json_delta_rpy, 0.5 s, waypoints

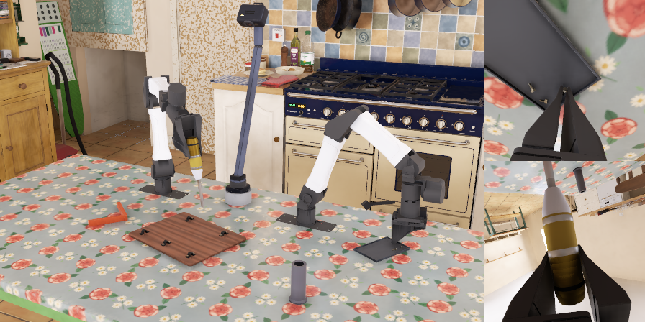R 329 36 1043, 54 77 -34, -80 60 8, 36. L 85 606 780, 0 3 -100, -99 -16 0, 6. Camera 1764 1012 1600, -83 -47 -32, -49 87 -1

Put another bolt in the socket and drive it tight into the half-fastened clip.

{"right": {"position": {"x": 0.0, "y": 0.0, "z": -0.1}, "rotation": {"roll": 0.1, "pitch": -0.1, "yaw": 0.0}, "grip": 0.34}, "left": {"position": {"x": 8.4, "y": -3.5, "z": -1.4}, "rotation": {"roll": 0.7, "pitch": 0.0, "yaw": -11.5}, "grip": 0.05}}
